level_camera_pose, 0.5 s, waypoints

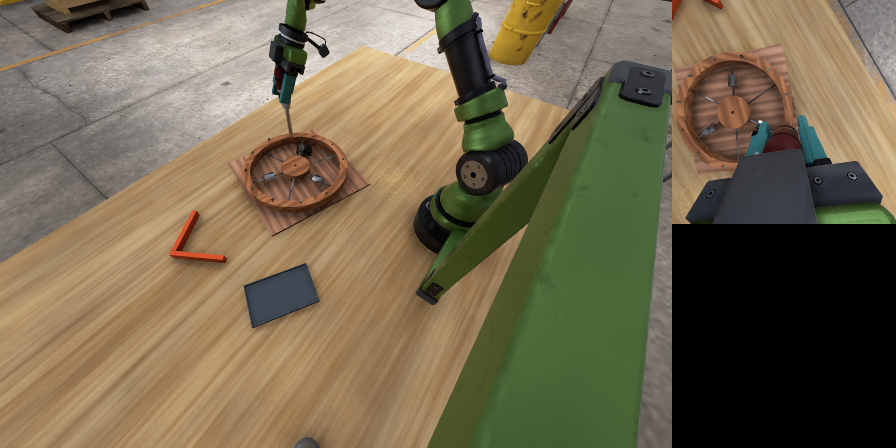R -153 361 672, -35 91 -20, -53 -2 85, 39. Camera 534, 0 83 55, 100 0 0
R462590418465591480447498585039

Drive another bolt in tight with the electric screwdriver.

R462593418465591479447499585029
